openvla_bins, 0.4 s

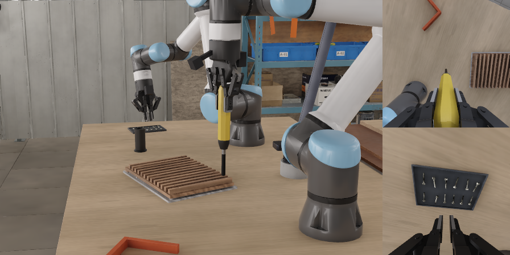R -181 -53 2275, 15 99 -5, 88 -11 45, 12. L 80 -65 1313, 0 97 23, -50 -20 84, 29. Camera 539, 0 -97 -23

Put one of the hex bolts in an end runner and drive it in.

123 130 138 115 129 122 37 128 128 128 128 128 128 58
